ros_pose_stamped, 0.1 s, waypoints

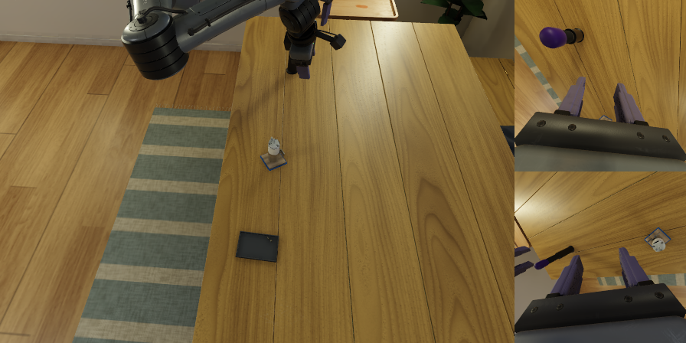R 442 -230 331, 10 40 -91, 5 -91 -40, 60. L 415 66 289, 0 1 -100, 95 -31 -1, 48. Base. Camera 540 -1012 918, -17 55 -81, 96 29 0
right_pose: {position: {x: 0.4423, y: -0.2301, z: 0.3309}, orientation: {x: -0.977, y: -0.012, z: -0.054, w: 0.206}}
right_gripper: {position: 0.0597}
left_pose: {position: {x: 0.4150, y: 0.0664, z: 0.2887}, orientation: {x: -0.810, y: -0.587, z: 0.000, w: 0.003}}
left_gripper: {position: 0.0481}
base: {forward: 0.0000, left: 0.0000, turn_left: 0.000}

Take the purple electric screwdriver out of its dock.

right_pose: {position: {x: 0.4420, y: -0.2303, z: 0.3309}, orientation: {x: -0.976, y: -0.011, z: -0.054, w: 0.209}}
left_pose: {position: {x: 0.4150, y: 0.0667, z: 0.2888}, orientation: {x: -0.807, y: -0.591, z: 0.000, w: 0.004}}
base: {forward: -0.0091, left: -0.0114, turn_left: 0.094}
